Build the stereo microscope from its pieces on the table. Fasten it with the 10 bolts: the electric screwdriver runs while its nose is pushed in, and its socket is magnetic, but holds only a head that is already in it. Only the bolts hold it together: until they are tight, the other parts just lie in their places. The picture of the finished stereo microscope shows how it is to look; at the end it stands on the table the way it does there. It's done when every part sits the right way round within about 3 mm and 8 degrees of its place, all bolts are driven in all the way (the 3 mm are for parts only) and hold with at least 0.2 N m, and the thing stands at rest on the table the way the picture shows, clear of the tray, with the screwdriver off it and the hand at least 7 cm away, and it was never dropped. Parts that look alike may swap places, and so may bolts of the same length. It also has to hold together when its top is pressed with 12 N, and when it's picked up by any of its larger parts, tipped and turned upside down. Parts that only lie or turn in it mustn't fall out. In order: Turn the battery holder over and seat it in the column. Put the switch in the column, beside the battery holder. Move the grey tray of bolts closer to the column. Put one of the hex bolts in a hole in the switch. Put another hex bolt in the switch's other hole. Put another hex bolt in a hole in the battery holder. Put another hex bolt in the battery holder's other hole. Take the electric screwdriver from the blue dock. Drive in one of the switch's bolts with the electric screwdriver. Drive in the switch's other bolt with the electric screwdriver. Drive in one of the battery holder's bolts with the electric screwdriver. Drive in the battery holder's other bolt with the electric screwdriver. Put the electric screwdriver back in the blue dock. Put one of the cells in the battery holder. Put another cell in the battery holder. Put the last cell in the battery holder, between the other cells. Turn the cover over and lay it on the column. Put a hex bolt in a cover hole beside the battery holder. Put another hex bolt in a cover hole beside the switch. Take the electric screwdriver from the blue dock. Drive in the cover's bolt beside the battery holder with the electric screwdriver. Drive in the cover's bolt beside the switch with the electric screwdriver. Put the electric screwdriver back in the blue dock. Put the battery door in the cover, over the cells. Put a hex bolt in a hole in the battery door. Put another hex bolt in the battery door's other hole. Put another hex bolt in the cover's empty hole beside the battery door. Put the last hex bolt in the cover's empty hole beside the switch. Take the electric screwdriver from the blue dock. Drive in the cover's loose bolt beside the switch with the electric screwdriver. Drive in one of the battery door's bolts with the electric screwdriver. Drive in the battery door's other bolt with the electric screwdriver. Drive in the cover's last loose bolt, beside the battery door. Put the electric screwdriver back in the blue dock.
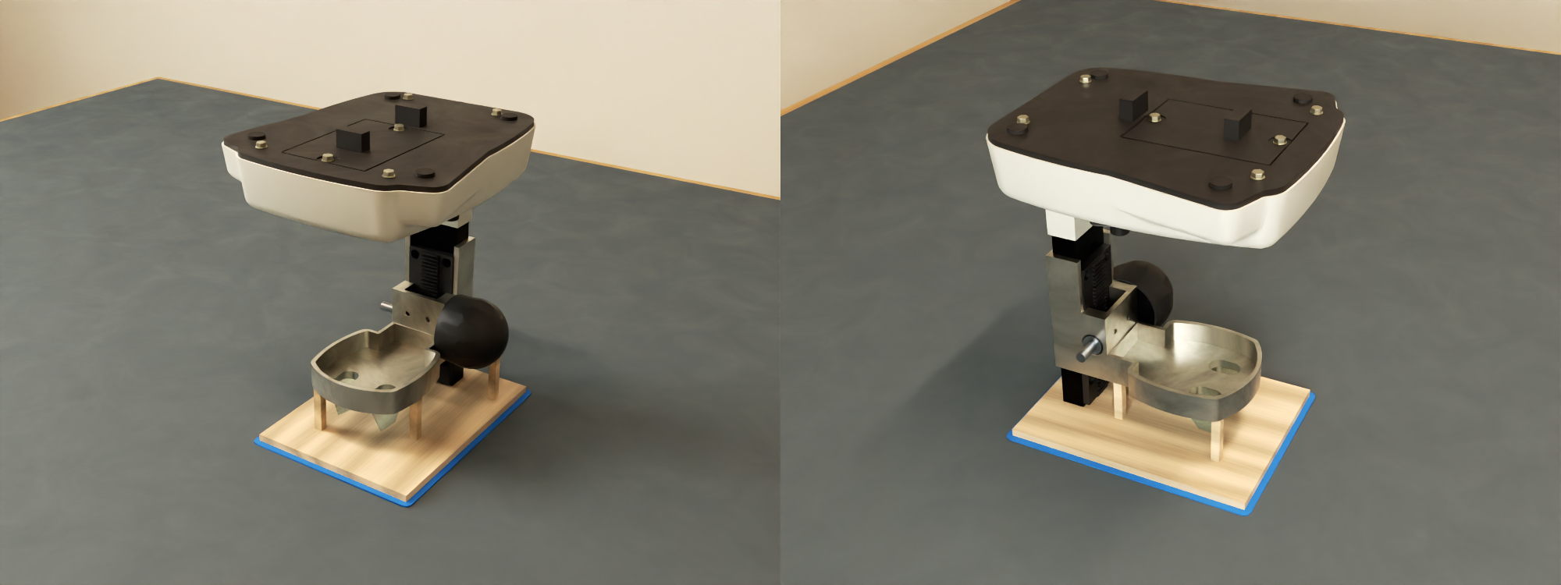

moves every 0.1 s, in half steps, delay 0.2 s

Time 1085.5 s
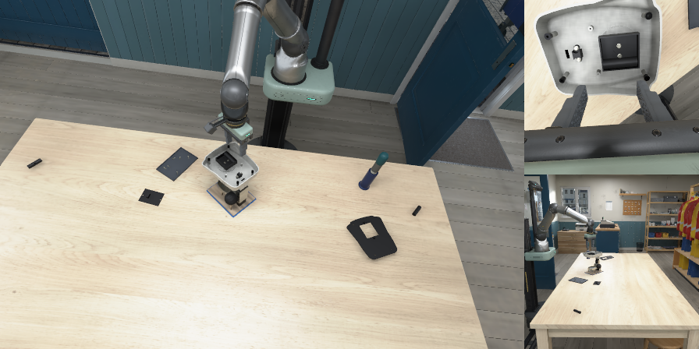C555 R498694408503600501429501571060e509603490

B501560500
B501559499
B501554499
B501545500
B500534500
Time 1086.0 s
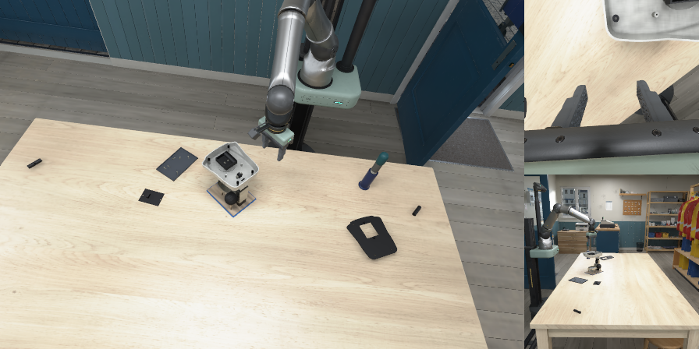C555 R533694406502600501429501571060e546603487

B500522500
hold
hold
hold
hold
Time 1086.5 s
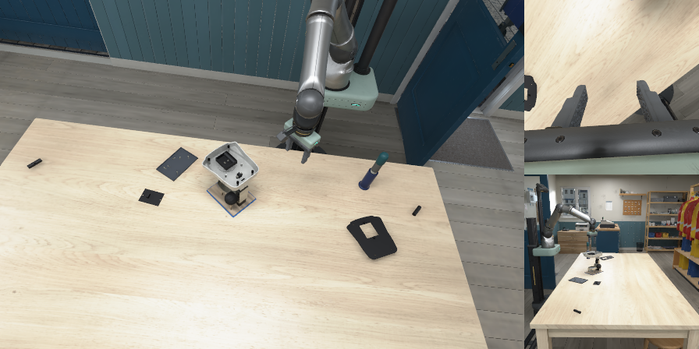C555 R546694404502600501429501571060e557603487

hold
hold
hold
hold
hold
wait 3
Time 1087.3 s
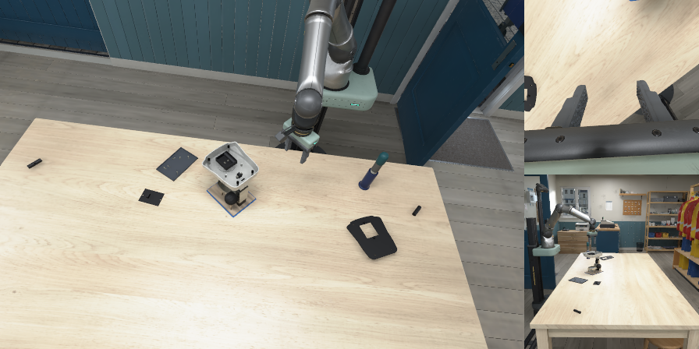C555 R546694404503600501429501571060e556603487

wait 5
R500498500
R500494500
R500478500
R500452500
R507430500500504500500
R521420499500508500500
R542428496501514502500
